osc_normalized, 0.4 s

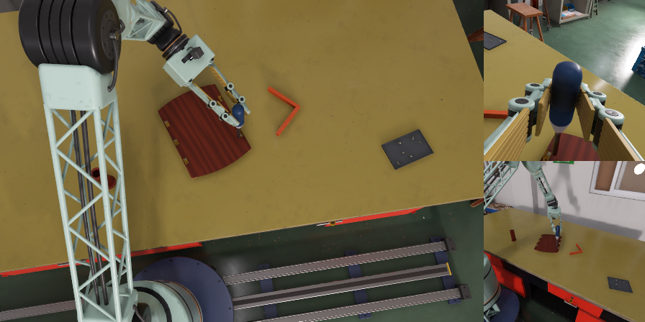R 573 -350 204, -67 -58 -46, -65 76 0, 35. Base. Camera 107 -308 1235, 30 -3 -95, -14 -99 -1

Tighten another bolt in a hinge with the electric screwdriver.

[0.014, -0.022, -0.001, 0.000, 0.000, 0.000, 0.70, 0.000, 0.000, 0.000]
